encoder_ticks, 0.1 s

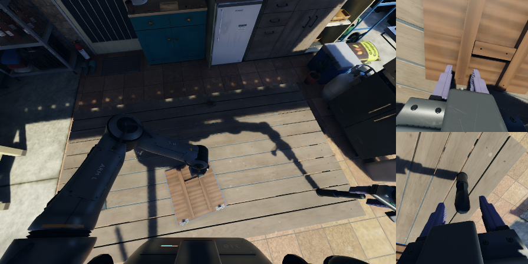R joints 21 109 -75 85 -37 22 120, 164 -744 222, 0 1 -100, -65 -76 -1, 66. L joints 73 1 -125 96 -57 -21 24, 290 -2 65, 1 0 -100, -34 94 0, 38. Torso joints 618. Base. Head 0 69. Camera 216 0 885, 36 0 -93, 0 -100 0
2284,3290,1190,3017,1622,2298,3416,66,2878,2063,626,3146,1405,1809,2323,38,618,0,0,2048,2049,2830

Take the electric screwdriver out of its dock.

2281,3240,1167,2978,1650,2283,3425,66,2897,2069,643,3176,1380,1816,2344,38,618,0,0,2048,2049,2830
